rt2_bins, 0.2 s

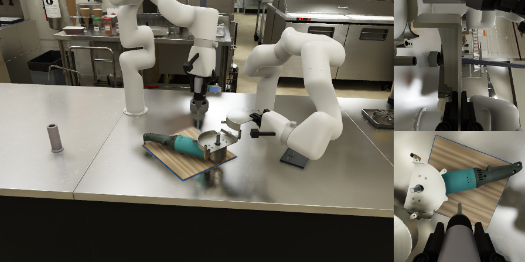R 385 9 270, 17 -9 -98, -50 -87 -1, 38. L 432 233 173, -78 -63 0, 0 0 100, 2. Camera 1468 48 674, -88 -3 -48, -5 100 3

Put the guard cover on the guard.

0 128 128 128 128 128 128 255 133 118 128 128 128 128 255
